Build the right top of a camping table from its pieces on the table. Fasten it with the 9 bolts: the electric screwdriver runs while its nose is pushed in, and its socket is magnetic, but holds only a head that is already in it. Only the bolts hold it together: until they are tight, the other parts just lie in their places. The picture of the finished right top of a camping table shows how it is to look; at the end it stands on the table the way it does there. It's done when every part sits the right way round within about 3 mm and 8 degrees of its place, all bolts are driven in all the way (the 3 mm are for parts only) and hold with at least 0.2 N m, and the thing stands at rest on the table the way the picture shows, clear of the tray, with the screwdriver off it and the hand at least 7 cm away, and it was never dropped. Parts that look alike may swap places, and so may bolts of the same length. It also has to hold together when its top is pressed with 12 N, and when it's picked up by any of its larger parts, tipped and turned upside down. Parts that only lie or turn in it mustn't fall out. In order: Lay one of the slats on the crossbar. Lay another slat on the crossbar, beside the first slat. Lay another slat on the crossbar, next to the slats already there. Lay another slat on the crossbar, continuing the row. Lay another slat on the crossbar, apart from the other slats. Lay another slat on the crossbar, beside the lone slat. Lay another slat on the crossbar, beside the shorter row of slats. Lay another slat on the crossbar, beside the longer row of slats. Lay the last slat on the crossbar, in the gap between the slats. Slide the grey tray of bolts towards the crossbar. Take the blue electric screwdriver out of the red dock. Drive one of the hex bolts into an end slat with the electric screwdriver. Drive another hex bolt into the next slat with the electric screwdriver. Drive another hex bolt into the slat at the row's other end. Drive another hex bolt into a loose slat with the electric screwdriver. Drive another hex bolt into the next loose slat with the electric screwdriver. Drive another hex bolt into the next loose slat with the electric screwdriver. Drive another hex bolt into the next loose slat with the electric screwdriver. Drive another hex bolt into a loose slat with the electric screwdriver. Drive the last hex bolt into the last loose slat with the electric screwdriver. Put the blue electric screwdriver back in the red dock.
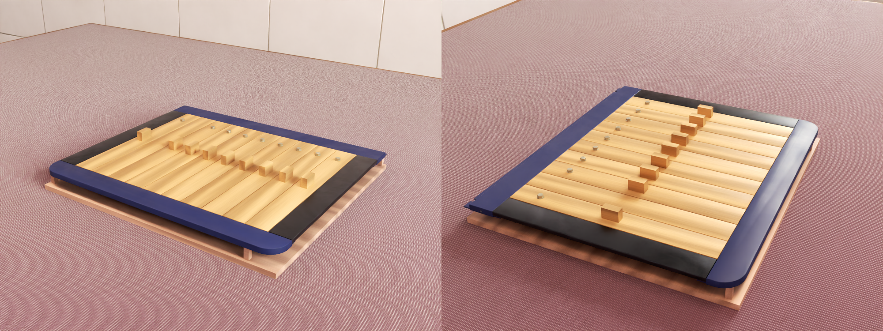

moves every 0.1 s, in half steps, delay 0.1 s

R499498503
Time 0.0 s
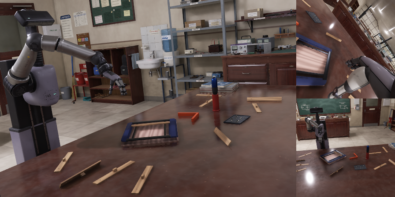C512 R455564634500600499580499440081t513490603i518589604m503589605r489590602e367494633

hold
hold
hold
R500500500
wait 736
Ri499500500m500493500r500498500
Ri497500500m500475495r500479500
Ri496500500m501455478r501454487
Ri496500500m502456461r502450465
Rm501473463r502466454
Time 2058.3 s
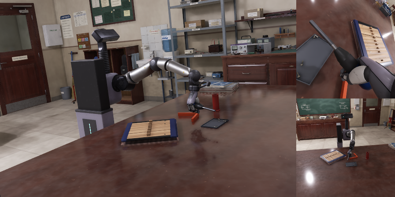C512 R559613683533593516426536443000t514541602i518548603m504535603r490546601e511547745

R470494504483476542500
R471496498483478542500
R469498495482480545500
R471502489482480545500
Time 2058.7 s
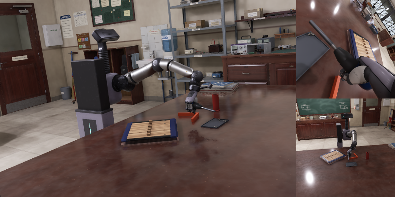C512 R554613683509599510429513431000t514541602i518548603m504535603r490546601e514549749

R470504488484482544500
R468506481484482544500
R466508478485486546500m500497499
R463512473484488544500
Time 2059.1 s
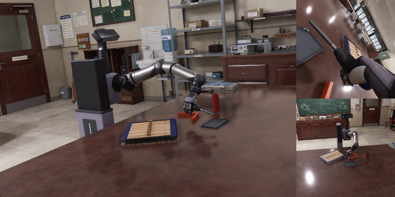C512 R549614681483599501437489423000t514541602i518548603m504535603r490546601e517554750

R467518471486490540500m500497498
R475528477491492528500m500496497
R486534487
R493526495
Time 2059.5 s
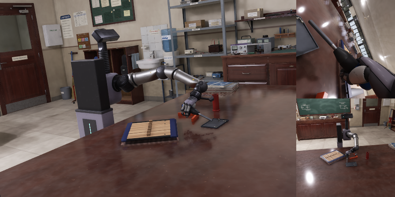C512 R544617676461592492446470421000t514540602i518548603m505535603r490546601e519562749

Rm500502502
Rm500504503
R499498503499500498500m500503502
Rt499508497m500499500
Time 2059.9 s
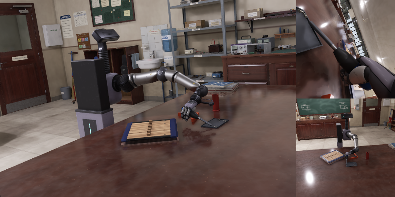C512 R543621675459591491448468421000t513541602i518548603m504536603r490546601e519565748

Rm500498499
hold
Rm501500500
Rm500501501
Rm500499500
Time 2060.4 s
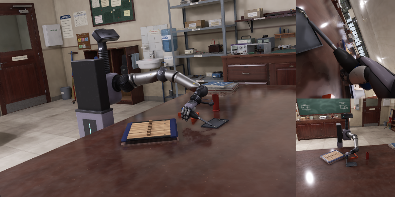C512 R543621675459591491448468421000t513541602i518548603m504536603r490546601e519565748

Rm500498499
hold
Rm500499500
hold
Rt499509496
hold
Rm501500500
Rt500508497
Rm500499499
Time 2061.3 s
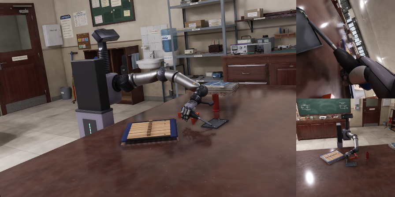C512 R543621675459591491448468421000t513541602i518548603m504536603r490546601e519565748

Rm500496498
Rm500497498
Rm500499500
hold
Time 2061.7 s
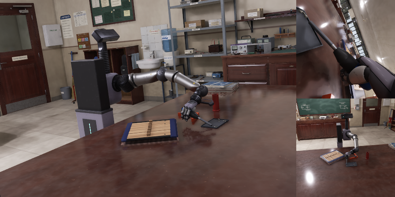C512 R543621675459591491448468421000t513541602i518548603m504535603r490546601e519565748

hold
hold
hold
hold
hold
hold
hold
hold
hold
Ri499493497
hold
hold
Rt500509496
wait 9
Rm500499499
hold
hold
Rt500508497
Rm501500500
hold
Rt500509497
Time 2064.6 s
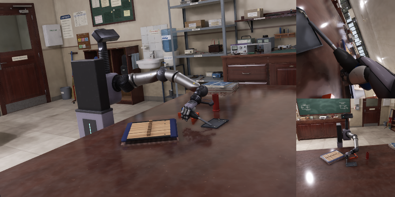C512 R543621675459591491448468421000t513541602i518548603m503535603r490546601e519565748

Rm500497498
Rm500496498
hold
Rm501500500
